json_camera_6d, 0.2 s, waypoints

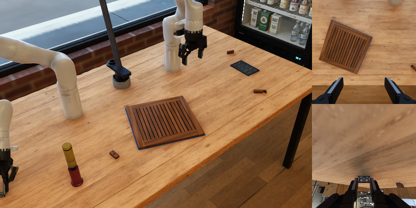R -600 324 1235, 10 98 -15, 100 -9 4, 27. L 161 -198 1407, 4 79 61, 79 -40 47, 85. Camera 1770, -4 -79 -61
{"right": {"position": [-0.600, 0.324, 1.235], "rotation": [-0.030, 0.157, 0.987, 0.995, -0.089, 0.045], "gripper": 0.027}, "left": {"position": [0.161, -0.198, 1.407], "rotation": [-0.617, -0.457, 0.641, 0.786, -0.399, 0.472], "gripper": 0.085}}

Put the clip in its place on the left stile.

{"right": {"position": [-0.600, 0.323, 1.236], "rotation": [-0.029, 0.156, 0.987, 0.995, -0.089, 0.044], "gripper": 0.001}, "left": {"position": [0.161, -0.198, 1.407], "rotation": [-0.617, -0.458, 0.641, 0.786, -0.399, 0.472], "gripper": 0.085}}
